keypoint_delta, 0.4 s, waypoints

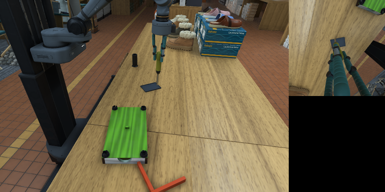R 92 391 947, -1 100 -1, -52 -1 -85, 34. Base. Camera 610, 1 57 82, 100 -2 0

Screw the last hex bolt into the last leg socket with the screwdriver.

R477465391495500492504500508 B500500500
